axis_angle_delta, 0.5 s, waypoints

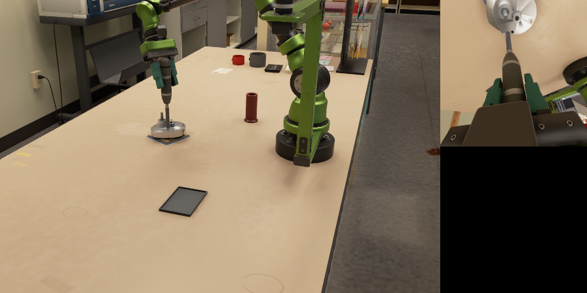R 403 74 189, -36 27 -89, -61 -79 0, 36. Camera -180 1260 576, 30 -86 -41, -94 -33 0

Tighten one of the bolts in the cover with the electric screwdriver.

position: 0.0 0.0 -0.4; gripper: 2.8
